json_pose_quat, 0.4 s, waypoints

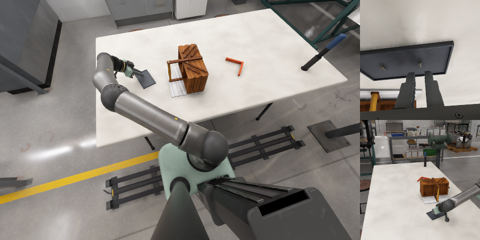R 663 219 36, 16 -65 -75, 97 24 0, 13. Base. Camera -11 134 660, 39 -11 -91, -28 -96 0
{"arm": {"position": [0.663, 0.219, 0.036], "rotation": [0.282, 0.575, 0.736, -0.218], "gripper": 0.013}, "base": [0.000, 0.000, 0.000]}

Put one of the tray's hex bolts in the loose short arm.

{"arm": {"position": [0.664, 0.220, 0.017]}}
